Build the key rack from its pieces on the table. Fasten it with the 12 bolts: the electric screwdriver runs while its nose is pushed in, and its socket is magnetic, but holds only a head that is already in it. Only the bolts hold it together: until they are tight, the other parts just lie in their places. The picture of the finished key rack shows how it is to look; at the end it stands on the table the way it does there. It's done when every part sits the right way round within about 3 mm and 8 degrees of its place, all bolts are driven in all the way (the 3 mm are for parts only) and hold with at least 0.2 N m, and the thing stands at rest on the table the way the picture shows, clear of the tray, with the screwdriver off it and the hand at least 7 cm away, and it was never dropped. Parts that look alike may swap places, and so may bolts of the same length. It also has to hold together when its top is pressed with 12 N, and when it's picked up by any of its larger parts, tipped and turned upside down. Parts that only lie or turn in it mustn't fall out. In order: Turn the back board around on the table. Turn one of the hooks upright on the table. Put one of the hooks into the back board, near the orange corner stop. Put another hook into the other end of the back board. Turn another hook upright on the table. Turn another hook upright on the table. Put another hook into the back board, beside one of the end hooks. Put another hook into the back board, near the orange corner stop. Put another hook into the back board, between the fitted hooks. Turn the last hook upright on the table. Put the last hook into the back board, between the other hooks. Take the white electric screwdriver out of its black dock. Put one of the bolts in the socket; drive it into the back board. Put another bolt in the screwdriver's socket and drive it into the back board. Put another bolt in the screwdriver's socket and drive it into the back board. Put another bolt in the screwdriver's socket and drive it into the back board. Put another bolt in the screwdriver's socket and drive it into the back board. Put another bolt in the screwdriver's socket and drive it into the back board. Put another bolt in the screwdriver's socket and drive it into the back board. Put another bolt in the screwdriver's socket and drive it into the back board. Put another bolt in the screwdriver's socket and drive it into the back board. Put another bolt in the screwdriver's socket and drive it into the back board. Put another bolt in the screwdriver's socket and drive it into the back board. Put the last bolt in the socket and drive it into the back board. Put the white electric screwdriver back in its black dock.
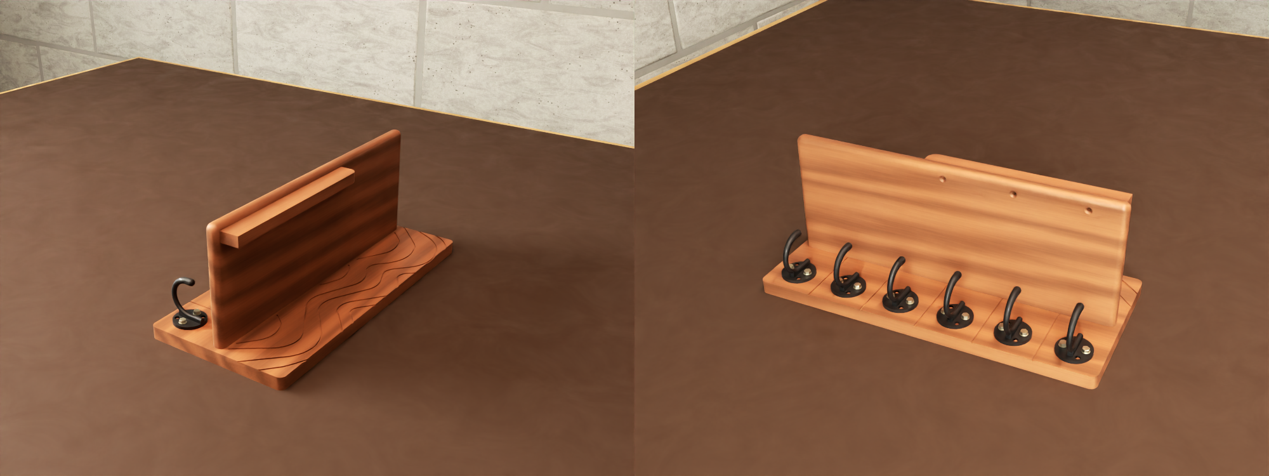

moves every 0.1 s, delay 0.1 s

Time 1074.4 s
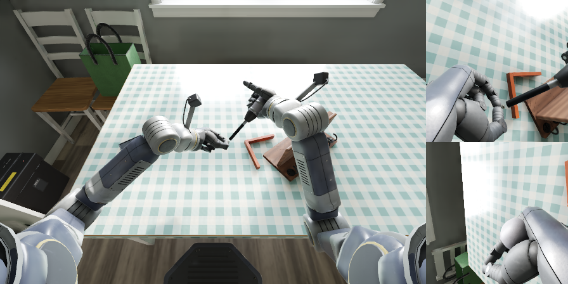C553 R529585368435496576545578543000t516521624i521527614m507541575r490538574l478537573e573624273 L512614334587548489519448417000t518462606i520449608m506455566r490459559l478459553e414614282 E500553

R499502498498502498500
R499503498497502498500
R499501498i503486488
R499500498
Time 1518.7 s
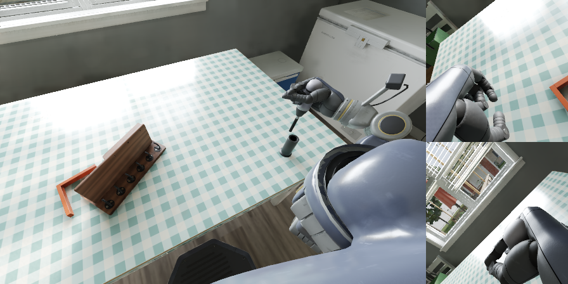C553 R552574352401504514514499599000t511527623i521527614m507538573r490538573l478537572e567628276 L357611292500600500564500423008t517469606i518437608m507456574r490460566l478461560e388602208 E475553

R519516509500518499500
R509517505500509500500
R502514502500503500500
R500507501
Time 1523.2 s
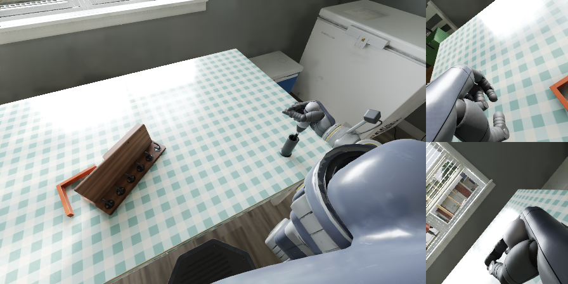C553 R559595357406505535535499594000t511527623i521527614m507538573r490538573l478537572e549633267 L357611292500600500564500423008t517469606i518437608m507456574r490460566l478461560e388602208 E475553

R501518499
R501509499
R501503499
hold
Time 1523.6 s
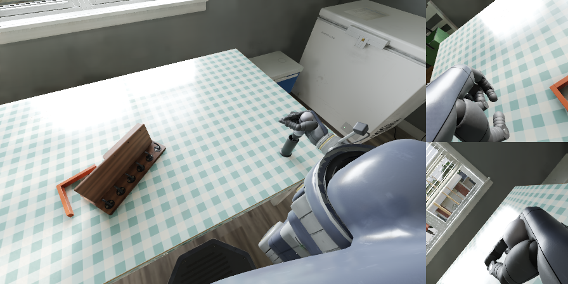C553 R560604357406505535535499594000t511527623i521527614m507538573r490538573l478537572e545633266 L357611292500600500564500423008t517469606i518437608m507456574r490460566l478461560e388602208 E475553

hold
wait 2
R500499500500500500500
R499500501
R498501501
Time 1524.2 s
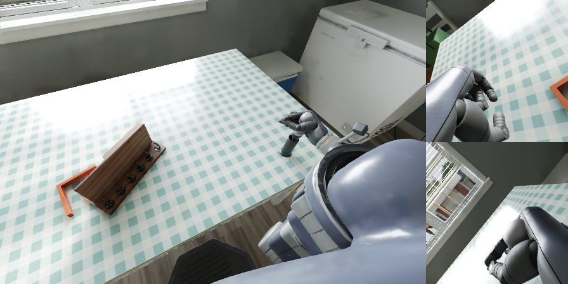C553 R560604357406505535535499594000t511527623i521527614m507538573r490538573l478537572e545633266 L357611292500600500564500423008t517469606i518437608m507456574r490460566l478461560e388602208 E475553

R498502501
R499503500
R500504500
R501504500
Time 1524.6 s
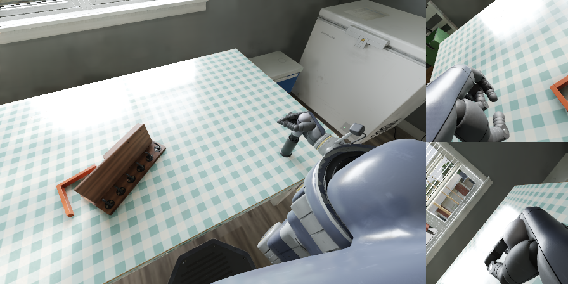C553 R559605357406505535535500594000t511527623i521527614m507538573r490538573l478537572e545633265 L357611292500600500564500423008t517469606i518437608m507456574r490460566l478461560e388602208 E475553

R500504500
R500504501
hold
R501499500500500500500
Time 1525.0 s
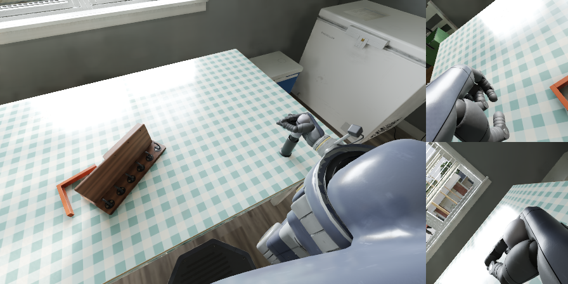C553 R559607358407505536536500593000t511527623i521527614m507538573r490538573l478537572e544633265 L357611292500600500564500423008t517469606i518437608m507456574r490460566l478461560e388602208 E475553

hold
R501499500501499500500
hold
hold
hold
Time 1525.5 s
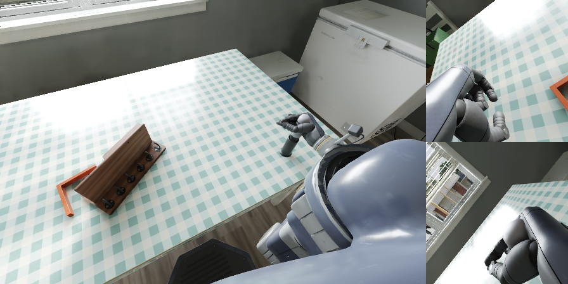C553 R559607357407505536536500593000t511527623i521527614m507538573r490538573l478537572e544633265 L357611292500600500564500423008t517469606i518437608m507456574r490460566l478461560e388602208 E475553

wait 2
R500500500501499500500t512520494i501492494l500503490
Rt515512498i499504503m500500501r500502494l500502488
Rt509497503i496532513m499502519r500499507l502500498
Rt507475504i496560513m498527544r498516536l501504517
Rt502467501i498568507m498558547r496548548l497531535
Rt497469497i503542498m499558529r497565535l493561529
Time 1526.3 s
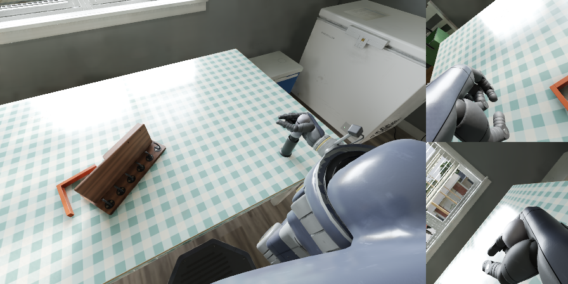C553 R559607357407505536536500593017t518519626i517559627m505542597r490538587l478536577e544633265 L357611292500600500564500423008t517469606i518437608m507456574r490460566l478461560e388602208 E475553

Rt498481496i503516497r499550511l493558510
Rt499489497i503510497m500517499l497534495
Rt500496499m500509499r501508499l500512495
Rt501500500l501505498
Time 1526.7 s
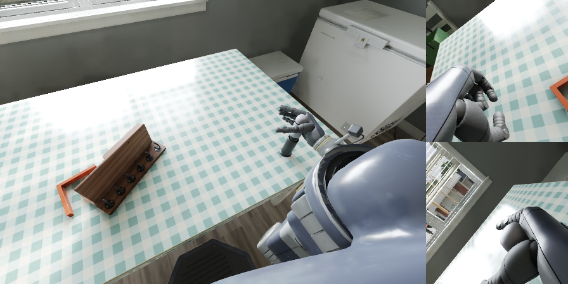C553 R559607357407505535535500594095t515489623i520597627m504599626r487602623l471597606e544633265 L357611292500600500564500423008t517469606i518437608m507456574r490460566l478461560e388602208 E475553

Rt500502500
R500499500500500501500t500501500
R505499498
R512499496
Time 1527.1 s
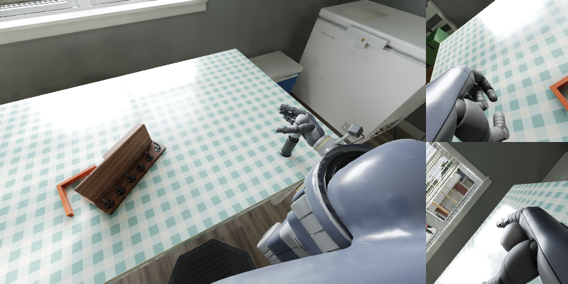C553 R559607357407505535535500594096t515488623i521601626m504606625r488606622l472603603e544633265 L357611292500600500564500423008t517469606i518437608m507456574r490460566l478461560e388602208 E475553

R523499492
R533499488
R540498485e520498513
R542498484
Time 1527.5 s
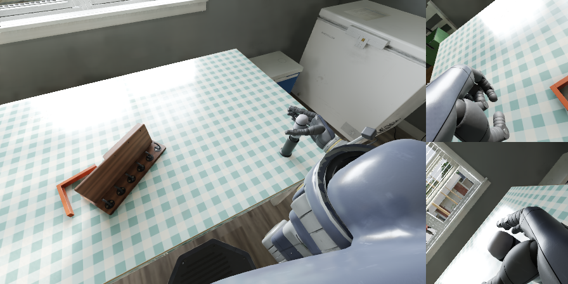C553 R566606355406505535535500594096t515488623i521601626m504606625r488606622l473603603e549633267 L357611292500600500564500423008t517469606i518437608m507456574r490460566l478461560e388602208 E475553

R540492485
R537483486
R529482489
R520486492
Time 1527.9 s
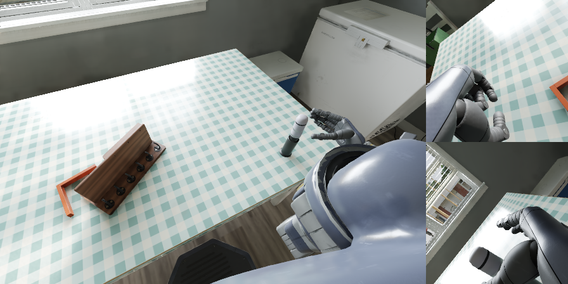C553 R585603348406505535535500594096t515488623i521602626m504606625r488606622l473603603e560631273 L357611292500600500564500423008t517469606i518437608m507456574r490460566l478461560e388602208 E475553

R510492495
hold
R501499499
hold
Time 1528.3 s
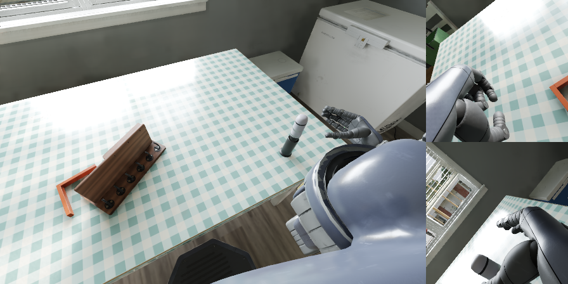C553 R590599346406505535535500594096t515488623i521602626m504606625r488606622l473603603e565629274 L357611292500600500564500423008t517469606i518437608m507456574r490460566l478461560e388602208 E475553

hold
R500500499
hold
hold
